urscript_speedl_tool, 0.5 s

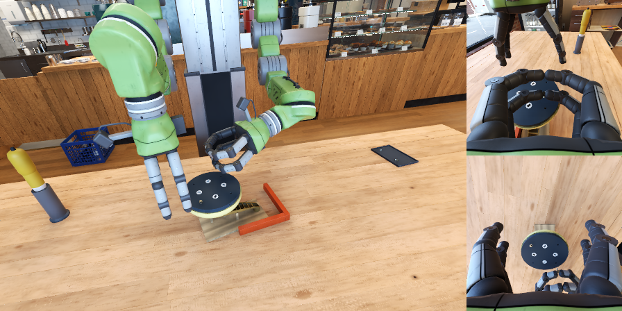R -147 272 340, 0 100 0, -40 0 92, 126, tips 18 -74 146, 18 74 147, -18 74 147, -18 -74 147. L -73 266 407, -86 29 -42, -41 9 91, 0, tips 18 7 130, 18 -7 129, -18 -9 129, -18 9 130. Base. Camera 437, -4 53 85, 100 7 0

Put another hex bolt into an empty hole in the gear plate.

speedl(in_tool([0.001, 0.000, 0.001, 0.00, 0.00, 0.00]), a=5) # right
rq_move(0) # right
set_thumb([0.000, 0.000, 0.000]) # right
set_index([0.000, 0.000, 0.000]) # right
set_middle([0.000, 0.000, 0.000]) # right
set_ring([0.000, 0.000, 0.000]) # right
speedl(in_tool([0.000, 0.009, 0.102, -0.07, 0.15, -0.13]), a=5) # left
rq_move(255) # left
set_thumb([0.000, 0.000, 0.000]) # left
set_index([0.000, 0.000, 0.000]) # left
set_middle([0.000, 0.000, 0.000]) # left
set_ring([0.000, 0.000, 0.000]) # left
set_base([0.000, 0.000, 0.000])
